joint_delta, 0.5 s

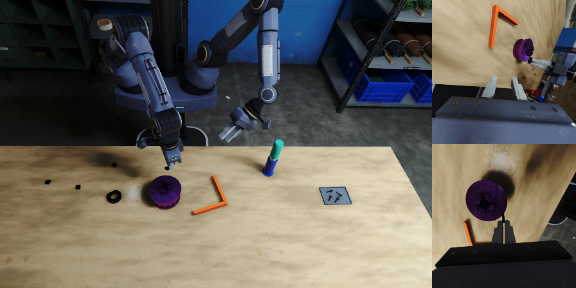R joints -39 60 -23 68 3 63 95, 542 35 129, 0 1 -100, -94 -33 0, 4. L joints 27 20 1 113 38 47 -31, 436 240 159, 30 -64 -71, 30 -64 71, 32. Torso joints 480. Base. Camera 1146 90 987, -63 10 -77, 6 99 8

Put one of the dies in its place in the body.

R502522497498500484511496 L500500499498499502502500 B500500500
